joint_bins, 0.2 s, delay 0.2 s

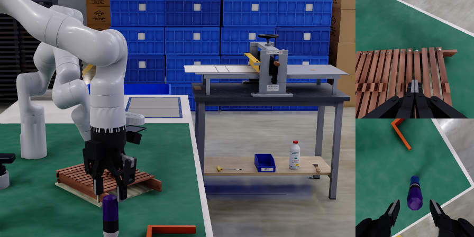R joints -62 35 -44 82 25 73 68, 459 -617 230, 0 1 -100, 79 -61 0, 60. L joints 56 52 -16 78 -137 -74 51, 411 -58 91, 34 41 -85, 66 -74 -9, 0. Camera 585 -1731 669, 2 97 -24, 100 -2 0

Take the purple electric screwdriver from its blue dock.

129 132 131 134 131 119 126 179 128 129 128 128 128 129 128 0
